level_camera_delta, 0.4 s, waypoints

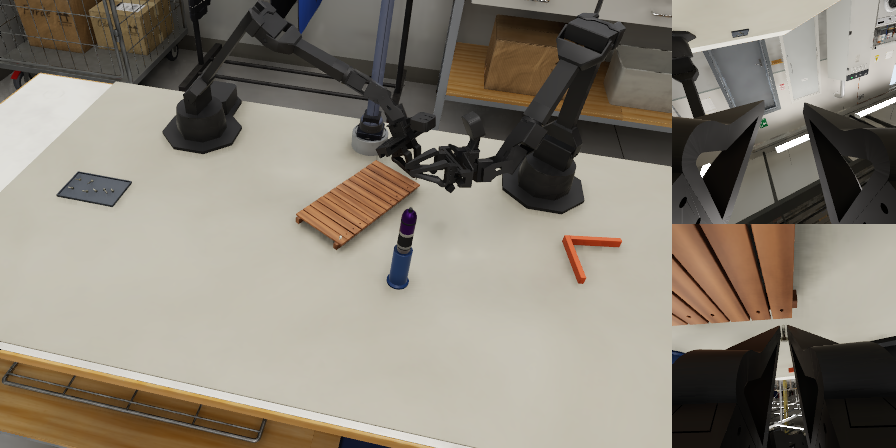R 232 832 1075, 44 81 -39, 67 -1 74, 6. L 191 691 908, -99 -1 -13, 13 -26 -96, 36. Camera 887, 3 69 73, 100 -4 0

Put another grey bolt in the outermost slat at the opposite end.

R500501501500500500496 L500500500500500500500
